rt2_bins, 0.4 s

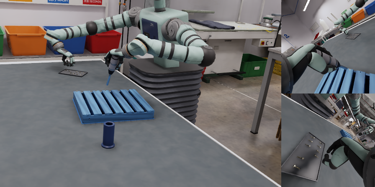R 546 -176 47, -6 9 -99, -59 80 11, 0, tips 15 31 90, 15 49 91, 5 36 63. L 472 293 183, 7 -38 -92, -63 70 -34, 26, tips 14 -18 104, 21 -56 105, 6 -56 106. Base. Camera 1025 1567 567, -46 -82 -35, -88 46 9

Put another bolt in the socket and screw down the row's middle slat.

0 127 127 124 128 128 128 255 128 128 128 128 128 128 128 128 128 128 128 128 128 128 128 221 128 128 128 128 128 128 128 128 128 128 128 128
